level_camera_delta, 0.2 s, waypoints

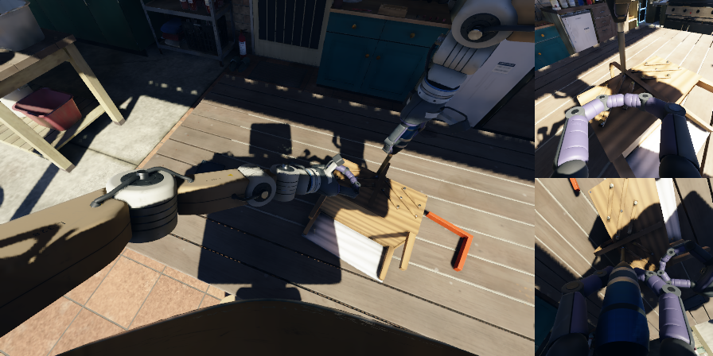R 318 411 381, -1 100 1, -87 0 -50, 22, tips 0 -21 145, 0 18 146. L 237 502 349, 87 38 32, 34 0 -94, 0, tips 0 6 129, 0 -5 130. Base. Head 0 55. Camera 692, 0 82 57, 100 0 0

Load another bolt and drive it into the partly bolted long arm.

R500499501500500500485t500521490i500470485 L500500500500500500500t500498498i500504497
